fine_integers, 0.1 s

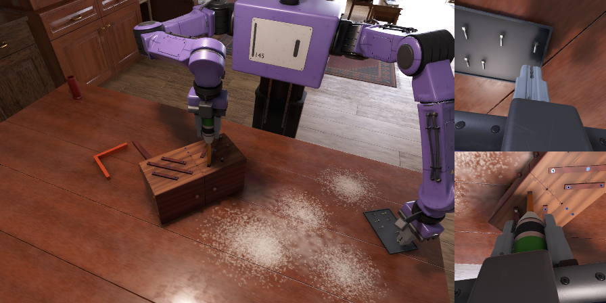R 520 -79 286, 0 0 -100, 26 -97 0, 37. L 474 519 47, -1 2 -100, 83 56 0, 2. Base. Camera 1066 182 785, -68 -25 -69, -38 93 3
52009,-7876,28594,31108,4136,47,3669,47391,51886,4715,-14565,-27588,-256,187,0,0,0

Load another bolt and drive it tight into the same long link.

52033,-7882,28347,31114,4143,21,2704,47399,51911,4699,-14557,-27590,-253,0,-1,-1,0
